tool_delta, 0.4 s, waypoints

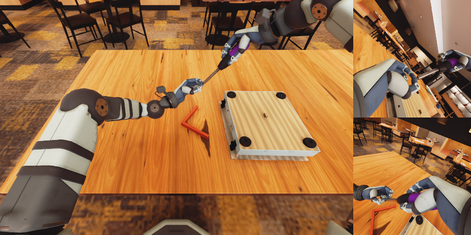R 163 260 468, -48 87 -14, -23 3 97, 25, tips 13 16 105, 18 53 105, 3 54 105, -11 48 102. L 100 359 457, 95 -28 -15, -17 -3 -99, 0, tips 15 -33 90, 16 -43 92, 6 -36 57, -8 -35 51. Base. Head 0 50. Camera 558, 0 77 64, 100 0 0

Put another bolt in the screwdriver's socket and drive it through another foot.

R500500499500500500485t501521495i500491497m501490495r500500500 L498498503500500500500t500497499i501503498m500500501r500500500 B500500500
